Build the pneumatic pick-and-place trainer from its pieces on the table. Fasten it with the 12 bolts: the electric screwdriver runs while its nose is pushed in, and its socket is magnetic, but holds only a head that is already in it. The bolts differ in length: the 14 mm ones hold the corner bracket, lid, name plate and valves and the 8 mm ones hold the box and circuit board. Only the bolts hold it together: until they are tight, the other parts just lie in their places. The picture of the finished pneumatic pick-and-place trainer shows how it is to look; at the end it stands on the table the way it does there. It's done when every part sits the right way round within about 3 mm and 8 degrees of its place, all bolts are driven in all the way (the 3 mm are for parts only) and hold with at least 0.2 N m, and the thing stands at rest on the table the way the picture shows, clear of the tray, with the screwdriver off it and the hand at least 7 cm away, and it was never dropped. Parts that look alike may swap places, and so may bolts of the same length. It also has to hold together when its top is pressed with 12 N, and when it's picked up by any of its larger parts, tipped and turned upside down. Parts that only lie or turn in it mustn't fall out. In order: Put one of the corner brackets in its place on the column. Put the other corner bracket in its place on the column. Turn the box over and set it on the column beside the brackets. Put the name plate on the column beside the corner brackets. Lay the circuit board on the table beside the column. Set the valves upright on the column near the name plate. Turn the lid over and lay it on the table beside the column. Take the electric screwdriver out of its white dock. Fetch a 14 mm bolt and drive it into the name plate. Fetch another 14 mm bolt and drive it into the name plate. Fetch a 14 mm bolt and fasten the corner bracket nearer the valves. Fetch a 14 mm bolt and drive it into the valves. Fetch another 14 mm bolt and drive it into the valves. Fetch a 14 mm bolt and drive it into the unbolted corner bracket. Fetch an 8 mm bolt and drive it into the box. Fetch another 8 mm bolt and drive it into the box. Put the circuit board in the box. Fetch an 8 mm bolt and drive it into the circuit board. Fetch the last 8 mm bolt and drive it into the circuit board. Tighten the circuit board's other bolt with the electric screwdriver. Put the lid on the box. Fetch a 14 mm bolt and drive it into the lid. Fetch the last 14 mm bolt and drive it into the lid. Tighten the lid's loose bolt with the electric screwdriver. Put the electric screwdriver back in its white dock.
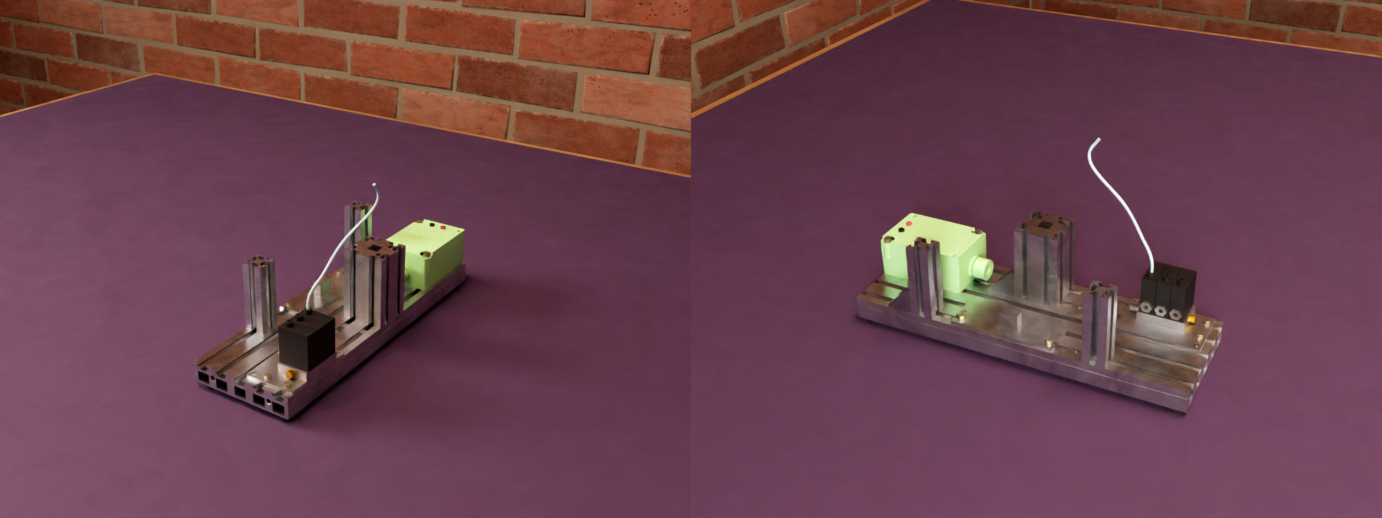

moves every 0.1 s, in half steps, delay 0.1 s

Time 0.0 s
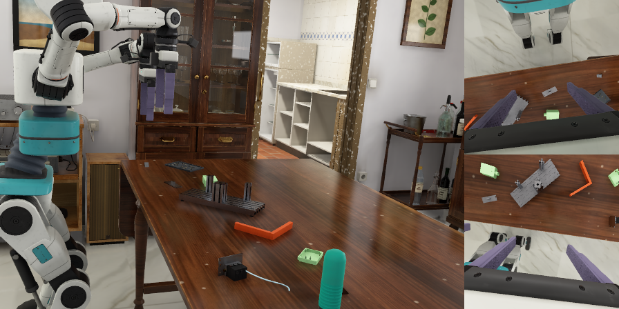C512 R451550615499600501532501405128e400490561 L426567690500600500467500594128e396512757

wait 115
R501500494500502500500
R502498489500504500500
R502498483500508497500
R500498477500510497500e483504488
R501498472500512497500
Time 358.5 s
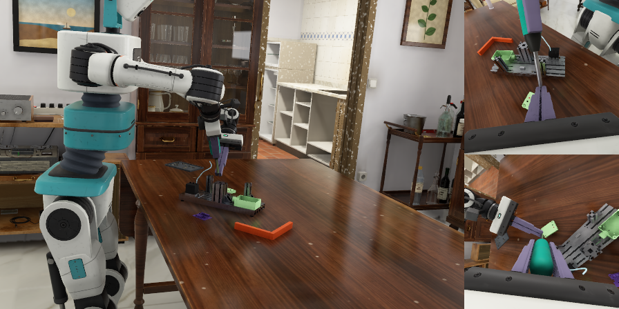C512 R491591670511579560522557421037e484525556 L494616689487571431402499518002e438537754

R500500503494464472500
R500502503494462472500
R501498502495460471500
R500498500494460469500
R498500501494460469500
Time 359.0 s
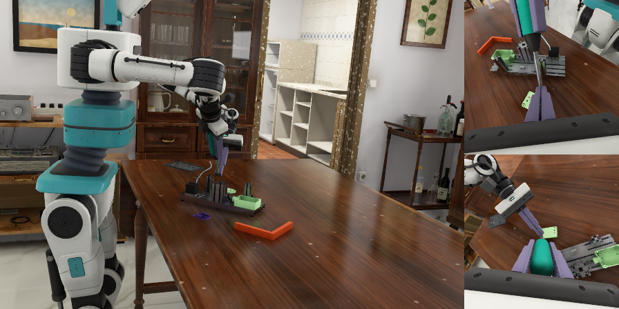C512 R492591671510579560562542434037e485519558 L494616690487572431402499517001e438536754

R498500501495464474500
R500500500498478484500
hold
hold
hold
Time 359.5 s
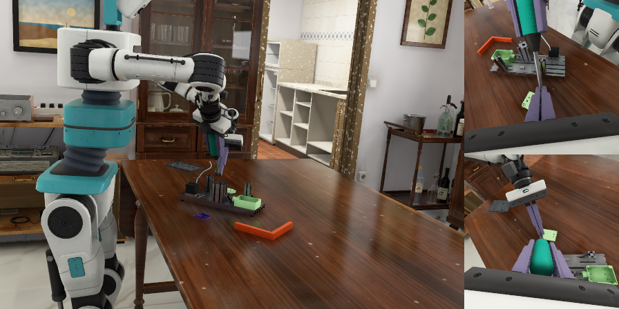C512 R492591671510579560581529448037e485516558 L494616690487572431402499518002e438536754

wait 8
R498498501 L499498498499500498515
L499498498499500498507
R501498502
hold
R502496499 L498500501
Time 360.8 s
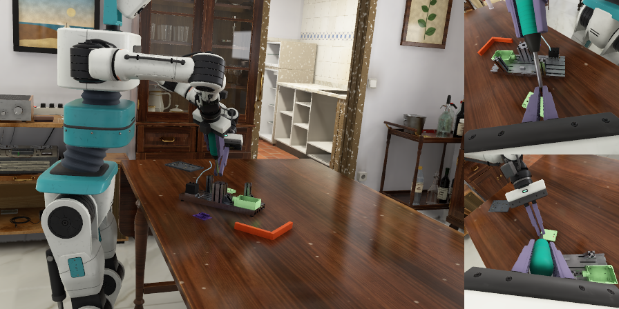C512 R491591671510579560581529448037e485516558 L494616689487571431402500518017e438536754

R497488492 L500492510
R499480486498502501500 L503486520501496502500
R507478477491510504500 L505484529505486504500
R519476475486520508500 L501488532511474504500
R533482477480530513500 L496498538518456507500
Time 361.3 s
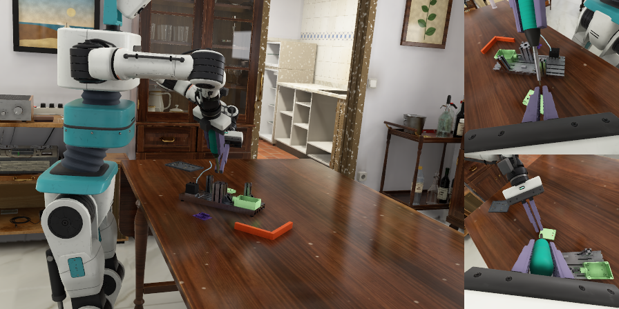C512 R492588668511581557578529445037e485513557 L495613693489572432401498513007e436534756

R544492479473540518500 L495506544522442509500
R549496478470544520500 L495508549524432512500
R550494477470546520500 L493512553527426512500
R547492476470546520500 L492510552525424513500
R545492476472544519500 L489506551522426516500
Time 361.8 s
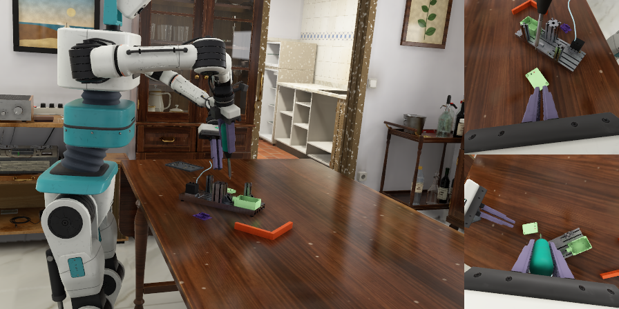C512 R504586661512595530547521415037e485506569 L493615705516585450410492458007e420526764

R541494479473542518500 L485508556521424517500
R537500479475538517500 L483510561519420521500
R526518485481528512500 L480510560515416524500
R517536492488518504500 L479508559511416524500
R508538497494508502500 L477508555505416524500e509494498
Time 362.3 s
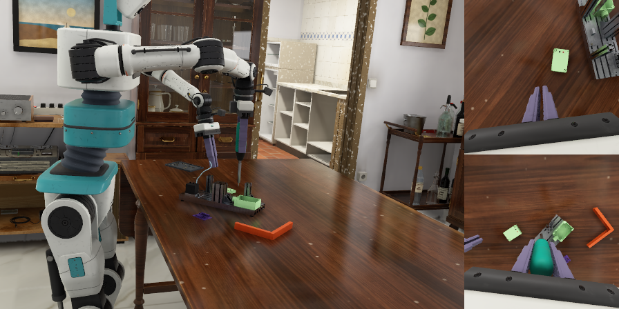C512 R514588656500600503510503400037e483509588 L489617721523596486471493404007e414523766

R503528498 L476506554503416523500
R502516499 L476506554501416522500
L473508551499416521500
L475508549498416517500
L475508549498416514500
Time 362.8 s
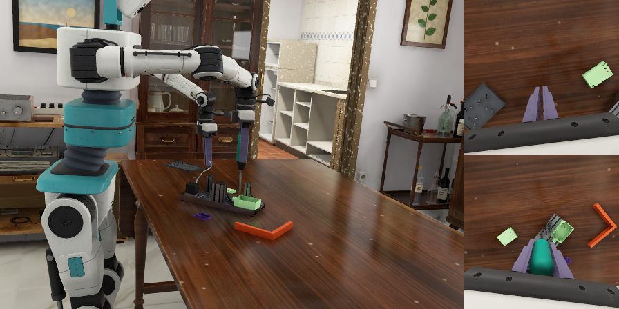C512 R515594655500600501508501400037e483511589 L483619736507600499550496413007e415523765

L478508550497414510500
L479508549498414507500
L480506550500414503500
L482504552501414502500
L480504550500414500500
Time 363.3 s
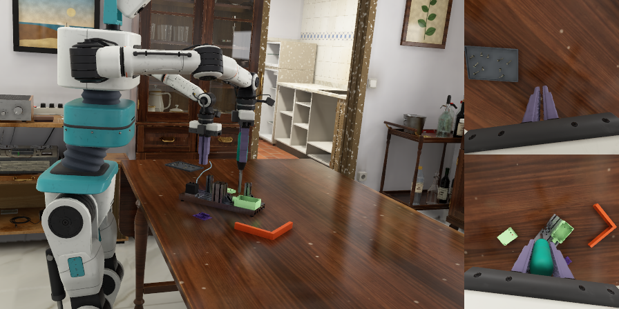C512 R515593656500600501508501400037e483511589 L477621750500600499597500478007e410522766

L480506550500414500500
L480506550500414500500
L480504550502416499500
L482504549502416499500
L479506549500414500500
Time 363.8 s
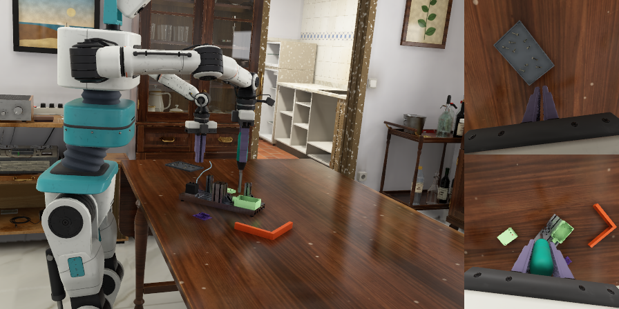C512 R515593656500600501508501400037e483511589 L473622763501600500587500549007e405521767

L481506547500416500500
L481506547501420502500
L483504541501430502500
L487504532500444500500
L490504523500460500500
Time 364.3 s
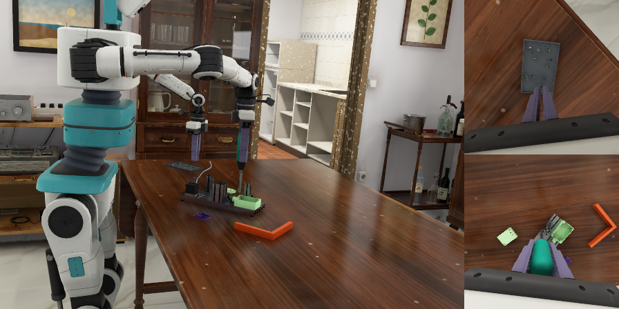C512 R515593656500600501508501400037e483511589 L467624776500600500529500596007e402520767

L495502514500476500500
L498500507502488499500
hold
hold
hold
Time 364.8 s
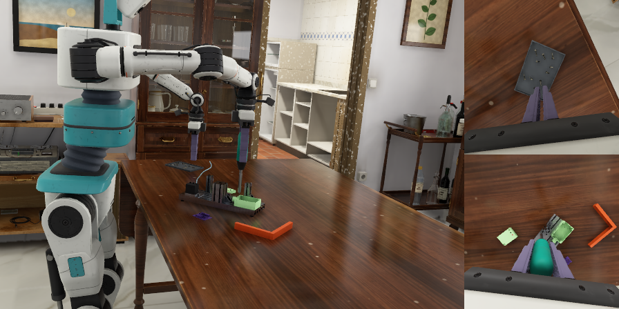C512 R515593655500600501508501400037e483511589 L466624779501600500507500600007e401520767

hold
hold
R497494500 L500496500
hold
hold
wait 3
